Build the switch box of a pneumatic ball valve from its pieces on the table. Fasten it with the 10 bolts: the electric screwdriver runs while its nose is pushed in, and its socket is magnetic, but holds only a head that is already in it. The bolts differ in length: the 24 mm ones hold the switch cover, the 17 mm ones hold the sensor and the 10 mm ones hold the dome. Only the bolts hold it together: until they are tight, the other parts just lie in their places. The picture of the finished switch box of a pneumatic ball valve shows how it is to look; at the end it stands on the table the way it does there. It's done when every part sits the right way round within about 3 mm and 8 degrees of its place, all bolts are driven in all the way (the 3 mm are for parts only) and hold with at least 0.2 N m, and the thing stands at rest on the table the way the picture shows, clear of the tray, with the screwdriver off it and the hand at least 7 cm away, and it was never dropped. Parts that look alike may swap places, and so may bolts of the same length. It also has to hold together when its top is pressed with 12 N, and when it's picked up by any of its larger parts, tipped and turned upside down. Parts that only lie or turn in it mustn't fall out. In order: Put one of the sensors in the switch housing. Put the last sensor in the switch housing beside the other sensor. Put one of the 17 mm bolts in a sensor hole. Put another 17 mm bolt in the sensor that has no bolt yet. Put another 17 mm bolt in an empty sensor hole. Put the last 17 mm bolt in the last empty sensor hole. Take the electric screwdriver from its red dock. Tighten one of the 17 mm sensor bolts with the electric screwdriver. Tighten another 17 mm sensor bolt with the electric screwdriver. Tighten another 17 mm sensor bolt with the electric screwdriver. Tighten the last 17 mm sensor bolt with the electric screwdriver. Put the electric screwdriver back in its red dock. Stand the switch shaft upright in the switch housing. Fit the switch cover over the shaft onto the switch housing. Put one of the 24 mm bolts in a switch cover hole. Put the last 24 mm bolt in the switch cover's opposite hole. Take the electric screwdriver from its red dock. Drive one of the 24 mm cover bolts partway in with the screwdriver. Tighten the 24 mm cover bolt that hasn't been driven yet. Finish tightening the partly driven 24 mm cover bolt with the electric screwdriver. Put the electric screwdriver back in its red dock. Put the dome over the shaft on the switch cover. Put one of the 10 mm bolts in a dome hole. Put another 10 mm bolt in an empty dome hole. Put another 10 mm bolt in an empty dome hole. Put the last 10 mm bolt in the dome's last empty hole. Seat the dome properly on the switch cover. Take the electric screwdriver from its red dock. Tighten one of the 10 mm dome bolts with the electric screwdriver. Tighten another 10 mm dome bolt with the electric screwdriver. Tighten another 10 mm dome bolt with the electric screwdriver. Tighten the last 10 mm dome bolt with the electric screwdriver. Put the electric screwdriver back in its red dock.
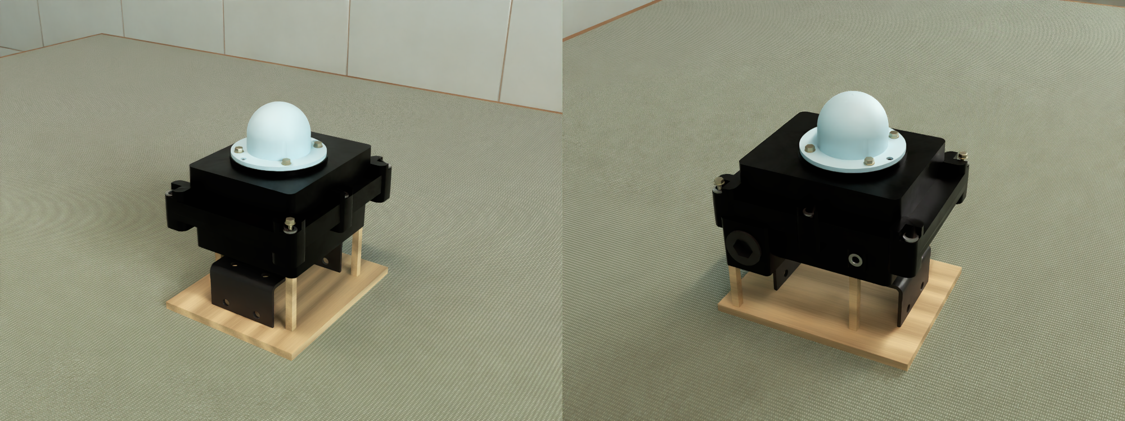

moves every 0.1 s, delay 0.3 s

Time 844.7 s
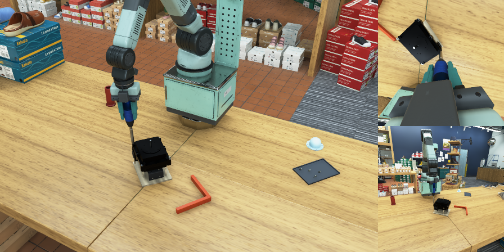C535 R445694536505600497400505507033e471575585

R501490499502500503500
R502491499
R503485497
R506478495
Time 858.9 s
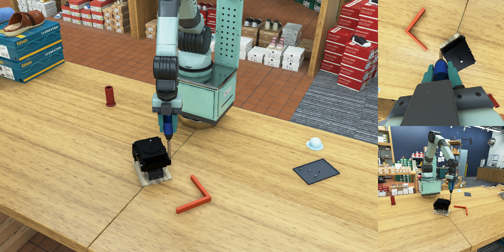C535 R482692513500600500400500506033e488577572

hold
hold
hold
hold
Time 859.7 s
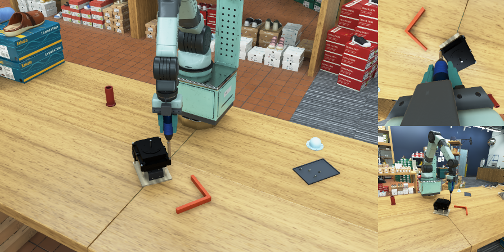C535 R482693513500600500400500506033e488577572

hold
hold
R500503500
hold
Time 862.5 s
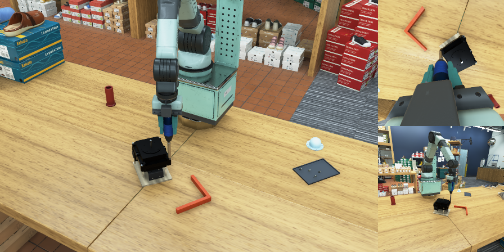C535 R482694513500600500400500506033e488577571

hold
hold
hold
R500503500
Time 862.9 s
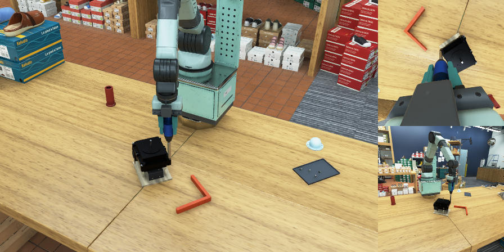C535 R482694513500600500400500506033e488578571

hold
R500503500
hold
hold
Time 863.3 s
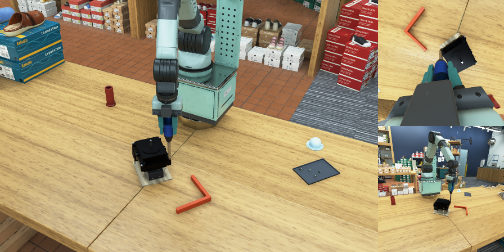C535 R482694513500600500400500506033e488578570

R500503501
hold
hold
hold
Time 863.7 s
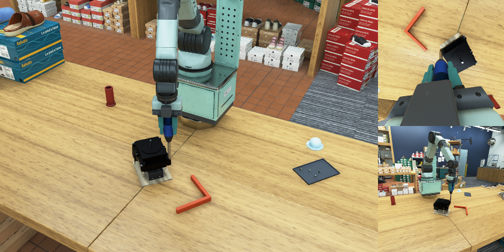C535 R482695513500600500400500506033e488577571

R500504500
hold
R500503501
hold
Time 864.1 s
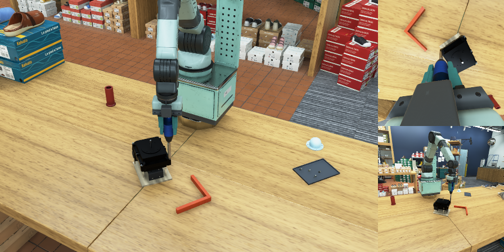C535 R482695513500600500400500506033e488578571

hold
hold
hold
hold
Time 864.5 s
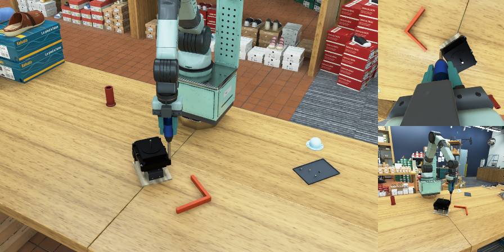C535 R482695513500600500400500506033e488578570

hold
hold
hold
Re506501496
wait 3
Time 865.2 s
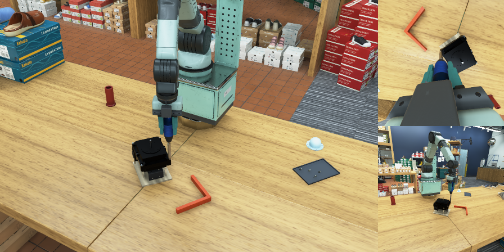C535 R482695513500600500400500506033e489578570

hold
hold
R501501500501501501500
R503499499502501503500
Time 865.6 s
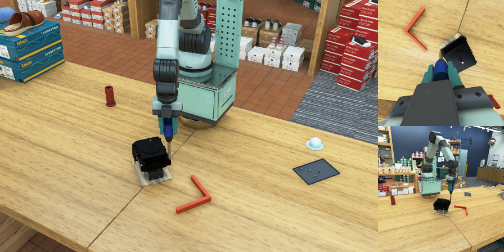C535 R482695513500600500400500506033e489577570

R504498499503500505500
R504497499
R501495500
R499494501500500498500
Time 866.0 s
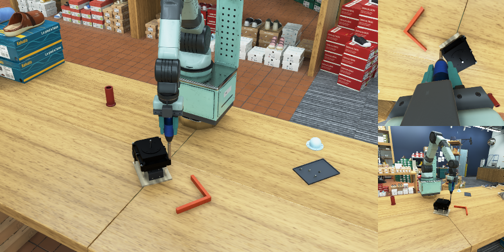C535 R483694513497600501400496507033e492578569

R498495502498500496500
R497499502497500496500
R499502501498500497500
R500504501
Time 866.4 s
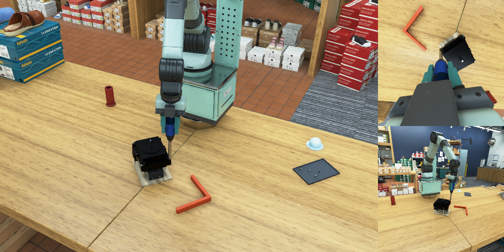C535 R484693513497600502400496507033e491577570

R500504501
R500503500
hold
hold
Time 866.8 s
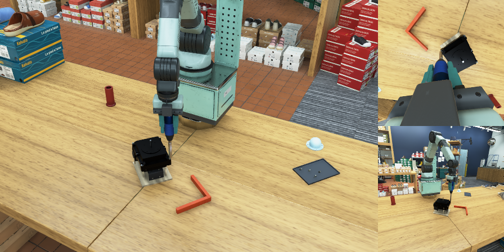C535 R483694514500600500400500507033e490577571

hold
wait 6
R500503501
hold
hold
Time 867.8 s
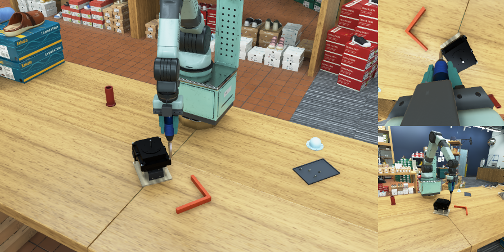C535 R483694514500600500400500507033e490577571

hold
R501503501
R501504501
hold
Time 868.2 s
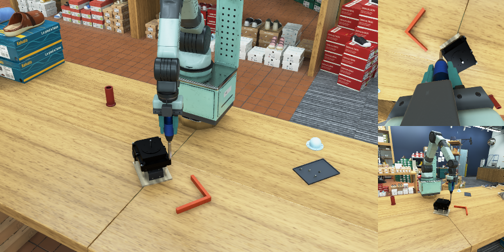C535 R483694513499600499400500507033e490577571

hold
R501503502
R500503502
R500503501
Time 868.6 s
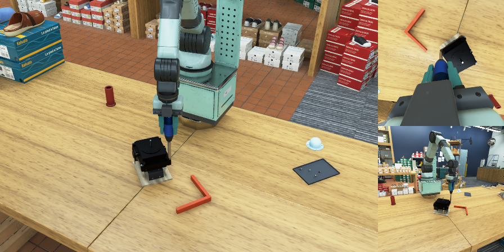C535 R483694513499600499400499507033e490577571

R500503500
hold
R500503501
hold
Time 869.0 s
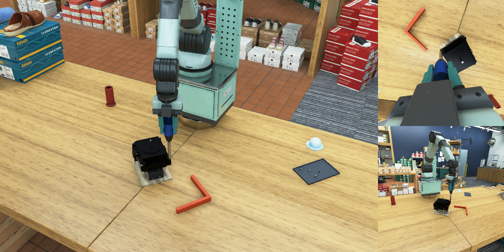C535 R482694514500600500400500507033e489577570

hold
R500503501
hold
hold
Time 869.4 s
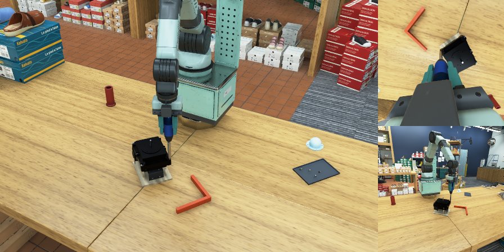C535 R482694514500600500400500506033e489577570

R500503500
hold
hold
hold
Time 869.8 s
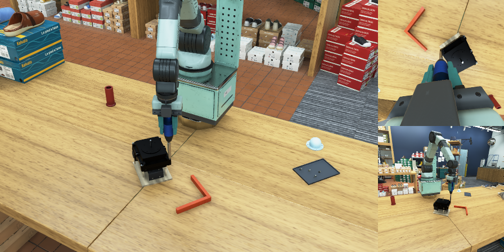C535 R482694514500600500400500507033e489577570

R500503501
hold
hold
hold
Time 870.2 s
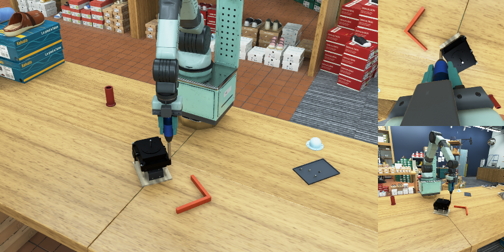C535 R482695514500600500400500507033e489577570

hold
hold
hold
hold
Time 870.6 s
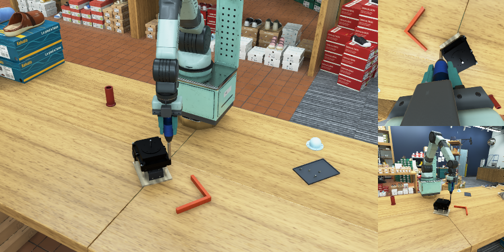C535 R482695514500600500400500507033e489577570

hold
hold
hold
hold
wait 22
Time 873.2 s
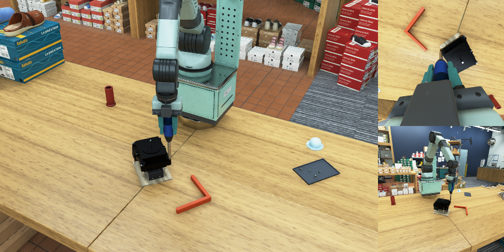C535 R482695514500600500400500507033e489577570

hold
hold
hold
hold
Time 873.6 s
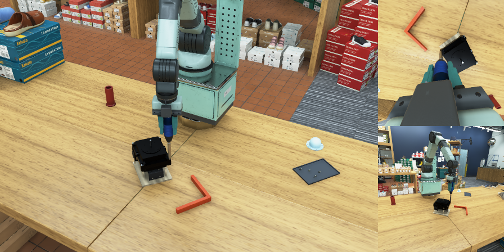C535 R482695514500600500400500507033e489577570

hold
hold
hold
hold
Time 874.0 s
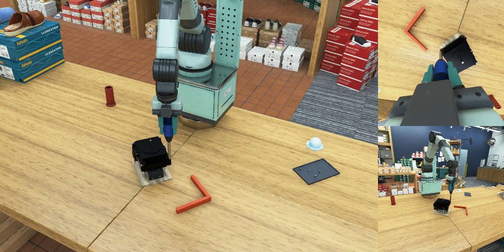C535 R482695514500600500400500507033e489577570

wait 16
R501502500501500501500
R502499499502500503500
R504498498502500504500
R505499498503500506500
R503497498
R500493500501500500500
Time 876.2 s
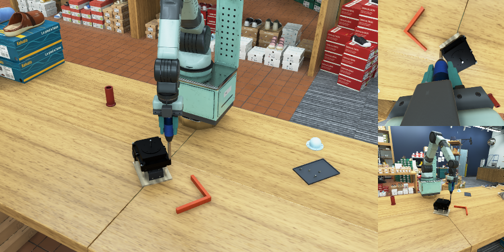C535 R483694513498600501400498507033e492577569

R498490502500500498500
R499491501
R498488500499501500500
R496478500499503500500
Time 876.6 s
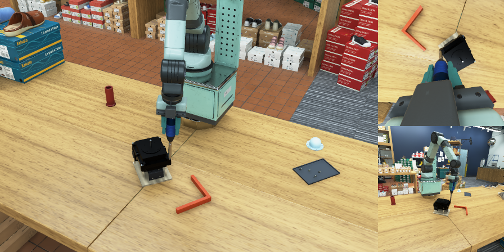C535 R484692513494600503400494507033e493577570

R492470502500504500500
R486467504500506500500
R478469507500507500500
R469475510500507499500
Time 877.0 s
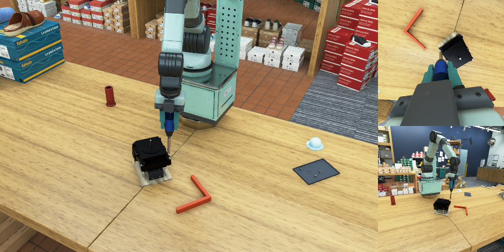C535 R483685513495600503401495509033e493574575

R460483514500508499500
R454493519500508500500
R451498523500508500500
R453501525500508500500
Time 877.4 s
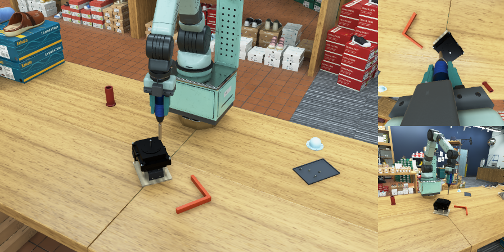C535 R472674517496600503402496519033e491571582

R455500527500508500500
R456499530500508500500
R457499532499508500500
R457500535499508500500
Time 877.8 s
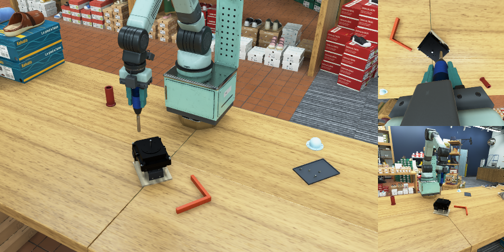C535 R451673527497600503405496531033e485570586

R458500537500507500500
R460500540500508500500
R464499542500508500500
R469499543500508500500
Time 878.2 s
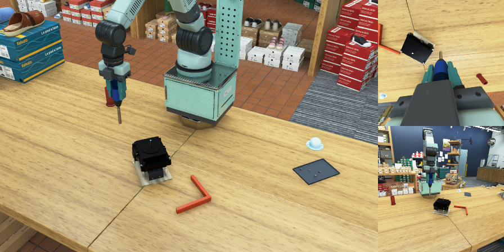C535 R433673541498600503409497542033e479570591

R471499544500508500500
R473498543500508500500
R475497545500508500500
R478498548500508500500
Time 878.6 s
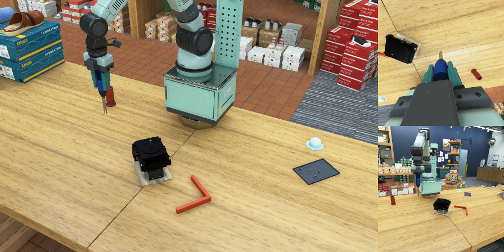C535 R417673559498600502415497553033e475570596

R482499549500508500500
R484498551500508500500
R486498554500508500500
R489499553500508500500
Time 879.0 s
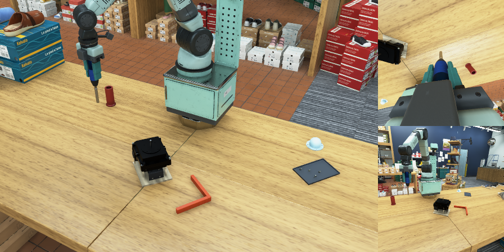C535 R407673579499600502422498562033e471569602

R491499553500508500500
R494499554500508500500
R497499552499508500500
R499499554499508500500
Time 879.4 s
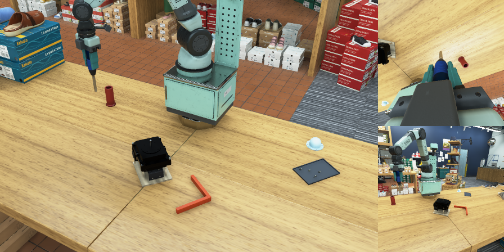C535 R402673602499600502430498572033e469569609

R501501553500508500500
R504503551500508500500
R506510546500508500500
R506519540500508500500
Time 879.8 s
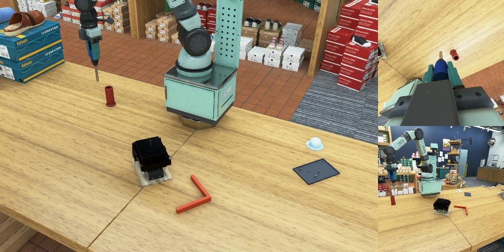C535 R400673625499600501439499579033e468569616

R506527529500508500500
R505533519500507500500
R503530510500506500500
R502521505500504500500
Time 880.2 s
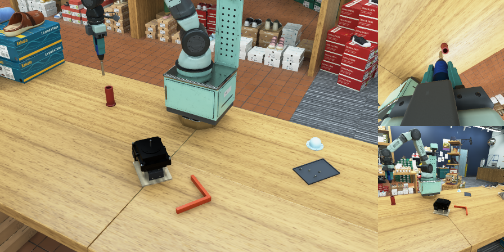C535 R403679644500600500449500586033e463571621

R501512502
hold
R500500500
hold
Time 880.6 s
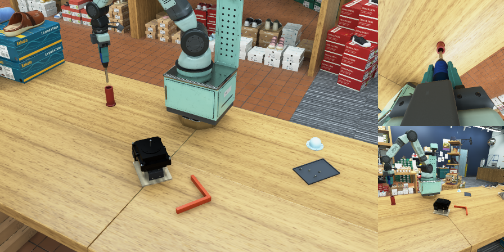C535 R404690648500600500456500590033e457575623

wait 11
R500501500
R500504500
R501511500
R501521499
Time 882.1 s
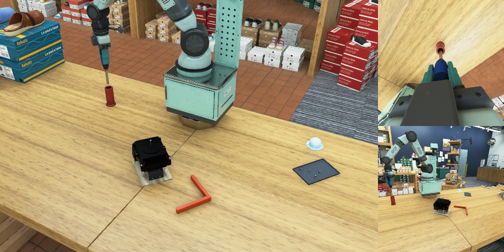C535 R404691648500600500456500590033e456575623

R501529499
R501532500
R500532500
R500528500
